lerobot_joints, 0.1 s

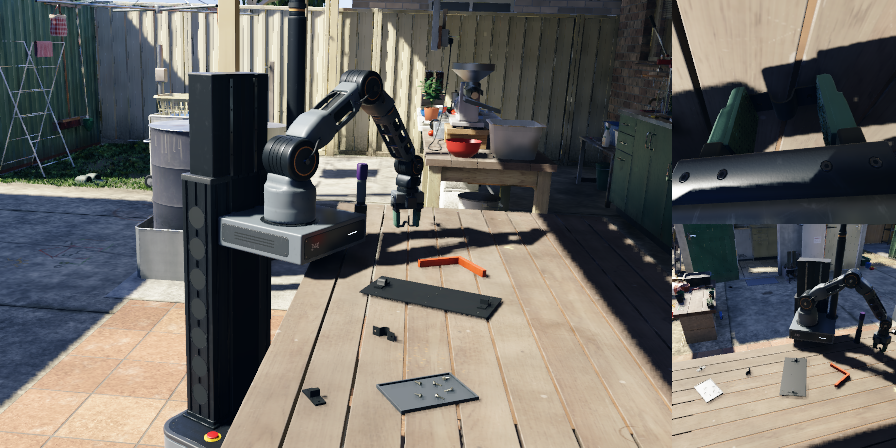R joints -80 48 94 0 37 -59, 146 491 33, 0 2 -100, 67 74 2, 54. Torso joints 480. Base. Camera 1176 -1409 571, -55 80 -25, 82 57 3
{"j1.pos": -79.7, "j2.pos": 48.5, "j3.pos": 93.6, "j4.pos": 0.5, "j5.pos": 37.5, "j6.pos": -58.5, "grip.pos": 57, "t1.pos": 480.0, "forward.pos": 0.0, "left.pos": 0.0, "turn_left.pos": 0.0}

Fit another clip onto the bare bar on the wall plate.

{"j1.pos": -75.8, "j2.pos": 42.7, "j3.pos": 99.8, "j4.pos": 0.4, "j5.pos": 37.4, "j6.pos": -52.4, "grip.pos": 47, "t1.pos": 480.0, "forward.pos": 0.1, "left.pos": 0.0, "turn_left.pos": 0.0}
